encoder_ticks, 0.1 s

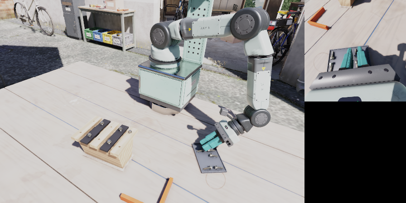R joints -80 69 -4 96 -42 60 -17, 221 298 39, 51 -61 -61, -76 -65 0, 18. Camera 817 419 596, -72 -45 -53, -55 84 2
1135,2829,1999,3143,1573,2731,1857,18

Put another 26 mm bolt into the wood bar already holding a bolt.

1135,2843,1999,3134,1572,2727,1860,18
